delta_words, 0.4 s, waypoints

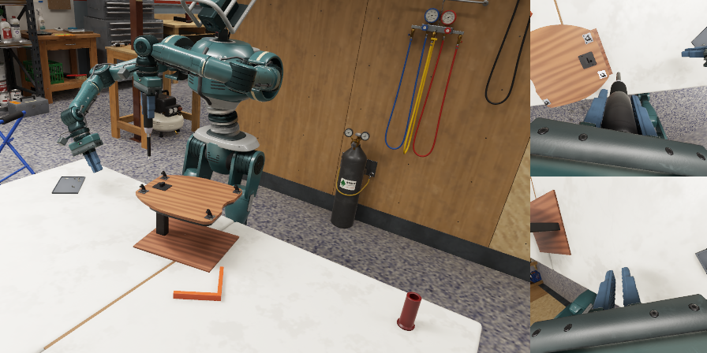R -565 679 1440, 46 85 -24, -84 51 17, 12. L -340 407 1318, 0 100 -1, -61 1 79, 35. Base. Camera 808, 4 41 91, 100 -10 0

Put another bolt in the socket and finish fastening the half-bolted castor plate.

R left 50 down 33 away 28 tipaway 20 cw 34 tipleft 6 L right 35 down 12 near 18 tipaway 0 close 14 B500500500
